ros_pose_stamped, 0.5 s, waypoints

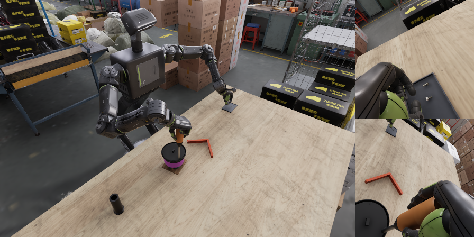R 534 -207 266, 0 1 -100, 26 97 1, 28, tips 15 24 124, 24 67 125, 6 67 125, -10 43 56, -21 41 51. L 421 483 19, 21 1 -98, 8 -100 0, 2, tips 18 -34 106, 18 -59 108, 7 -44 74, -10 -40 66, -21 -39 59. Base. Camera 950 -672 884, -52 57 -64, 74 67 -1
right_pose: {position: {x: 0.5336, y: -0.2067, z: 0.2661}, orientation: {x: -0.130, y: -0.991, z: -0.003, w: 0.001}}
right_gripper: {position: 0.0281}
right_thumb: {thumb_x: 0.0152, thumb_y: 0.0236, thumb_z: 0.1244}
right_index: {index_x: 0.0242, index_y: 0.0667, index_z: 0.1254}
right_middle: {middle_x: 0.0064, middle_y: 0.0666, middle_z: 0.1253}
right_ring: {ring_x: -0.0097, ring_y: 0.0429, ring_z: 0.0559}
right_little: {little_x: -0.0215, little_y: 0.0413, little_z: 0.0510}
left_pose: {position: {x: 0.4205, y: 0.4833, z: 0.0190}, orientation: {x: -0.994, y: -0.038, z: -0.106, w: 0.003}}
left_gripper: {position: 0.0022}
left_thumb: {thumb_x: 0.0178, thumb_y: -0.0343, thumb_z: 0.1063}
left_index: {index_x: 0.0182, index_y: -0.0591, index_z: 0.1078}
left_middle: {middle_x: 0.0066, middle_y: -0.0438, middle_z: 0.0743}
left_ring: {ring_x: -0.0096, ring_y: -0.0401, ring_z: 0.0660}
left_little: {little_x: -0.0213, little_y: -0.0394, little_z: 0.0594}
base: {forward: 0.0000, left: 0.0000, turn_left: 0.000}

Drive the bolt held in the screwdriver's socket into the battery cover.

right_pose: {position: {x: 0.5330, y: -0.2086, z: 0.2661}, orientation: {x: -0.130, y: -0.991, z: -0.004, w: 0.001}}
right_gripper: {position: 0.0131}
right_thumb: {thumb_x: 0.0175, thumb_y: 0.0446, thumb_z: 0.1183}
right_index: {index_x: 0.0229, index_y: 0.0566, index_z: 0.1226}
right_middle: {middle_x: 0.0055, middle_y: 0.0565, middle_z: 0.1208}
right_ring: {ring_x: -0.0098, ring_y: 0.0431, ring_z: 0.0557}
right_little: {little_x: -0.0210, little_y: 0.0406, little_z: 0.0516}
left_pose: {position: {x: 0.4204, y: 0.4834, z: 0.0190}, orientation: {x: -0.994, y: -0.038, z: -0.106, w: 0.004}}
left_thumb: {thumb_x: 0.0178, thumb_y: -0.0341, thumb_z: 0.1064}
left_index: {index_x: 0.0181, index_y: -0.0593, index_z: 0.1078}
left_middle: {middle_x: 0.0066, middle_y: -0.0438, middle_z: 0.0744}
left_ring: {ring_x: -0.0095, ring_y: -0.0401, ring_z: 0.0661}
left_little: {little_x: -0.0215, little_y: -0.0394, little_z: 0.0593}
base: {forward: 0.0000, left: 0.0001, turn_left: 0.000}
